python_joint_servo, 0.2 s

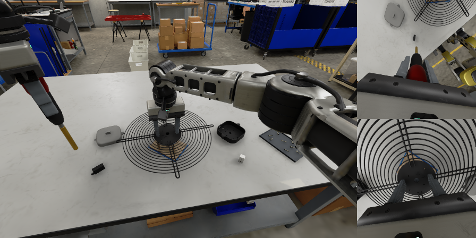R joints 86 -2 -93 55 -90 86 -136, 515 39 844, -2 0 -100, -22 98 0, 57. L joints 135 58 -114 109 -64 96 -2, 387 267 1045, 0 0 -100, -76 -65 0, 35. Torso joints 343. Base. Head 0 40. Camera 126 0 1226, 77 0 -64, 0 -100 0
right.servo_j([1.505, -0.042, -1.622, 0.951, -1.579, 1.499, -2.369])
right.gripper.move(0.057)
left.servo_j([2.348, 1.008, -1.994, 1.899, -1.121, 1.683, -0.036])
left.gripper.move(0.035)
torso.move(0.343)
base.move(0.000, 0.000, 0.000)
head.move(0.000, 0.697)

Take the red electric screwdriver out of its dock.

right.servo_j([1.508, -0.034, -1.618, 0.956, -1.574, 1.504, -2.370])
right.gripper.move(0.068)
left.servo_j([2.351, 1.007, -1.993, 1.901, -1.120, 1.685, -0.034])
left.gripper.move(0.025)
base.move(0.000, 0.000, -0.001)
head.move(-0.002, 0.697)
